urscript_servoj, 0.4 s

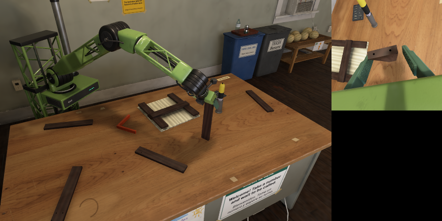R joints 5 55 57 43 70 80, 1123 69 233, 12 63 -77, 98 -18 0, 78. Torso joints 569. Base. Camera 1425 -923 876, -41 72 -56, 87 49 -1
servoj([0.0816, 0.9632, 0.9865, 0.7535, 1.2183, 1.3889])
rq_move(64)
set_torso([0.569])
set_base([0.000, 0.000, 0.0000])

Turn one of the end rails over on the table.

servoj([-0.0135, 0.9743, 0.8597, 0.2421, 1.2685, 1.7033])
rq_move(54)
set_base([0.000, 0.000, -0.0003])
